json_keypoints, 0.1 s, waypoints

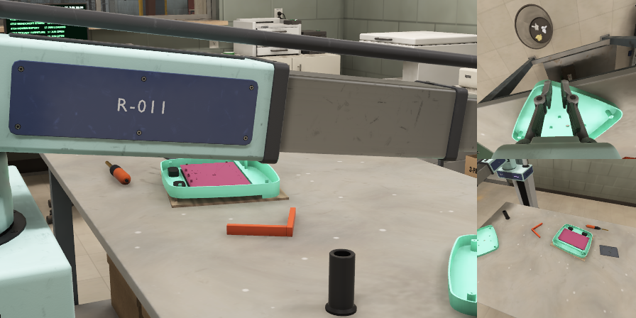R 903 -36 60, 0 0 -100, -97 24 0, 16. Base. Camera 68 -632 473, 39 89 -23, 91 -41 -1
{"arm": {"points": [903.2, -36.6, 180.3, 920.7, -40.8, 60.3, 885.8, -32.2, 60.3]}, "base": [0.0, 0.0, 0.000]}

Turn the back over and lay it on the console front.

{"arm": {"points": [907.4, -55.4, 176.3, 925.7, -46.5, 56.4, 888.2, -32.8, 58.3]}, "base": [0.1, -0.3, 0.000]}
